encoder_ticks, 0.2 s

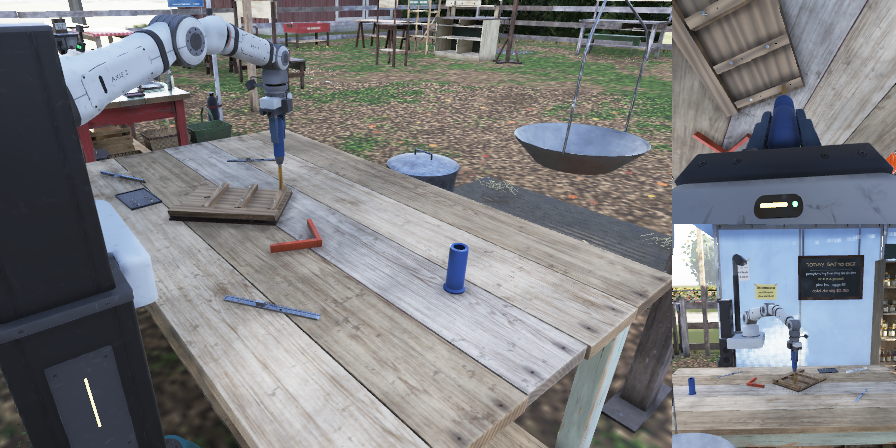R joints 62 70 37 0 73 -93, 418 -662 204, 0 0 -100, 52 -86 0, 32. Torso joints 585. Base. Camera -785 11 578, 72 -53 -44, -59 -80 0
2750,2844,2466,2052,2879,990,32,585,0,0,2048

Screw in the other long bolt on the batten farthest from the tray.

2750,2853,2464,2052,2875,990,0,585,0,0,2048
